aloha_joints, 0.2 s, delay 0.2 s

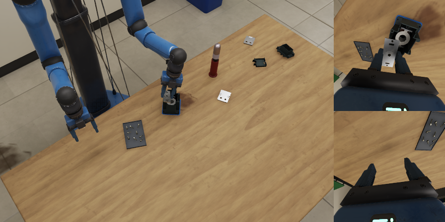R joints 13 -3 117 4 -102 1, 446 -282 160, 22 3 -98, 21 98 7, 80. L joints -1 7 98 18 -103 -33, 481 141 124, 2 -30 -95, 62 75 -22, 35. Torso joints 742. Base. Camera 1246 -477 1359, -45 37 -81, 63 77 -1
[-0.023, 0.125, 1.706, 0.306, -1.799, -0.567, 0.38, 0.221, -0.045, 2.038, 0.074, -1.786, 0.021, 0.86, 0.742, 0.000, 0.000, 0.000]

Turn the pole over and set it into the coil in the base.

[-0.112, 0.123, 1.695, 0.015, -1.805, -0.628, 0.27, 0.207, -0.048, 2.038, 0.008, -1.783, -0.028, 0.86, 0.742, 0.000, 0.000, 0.000]
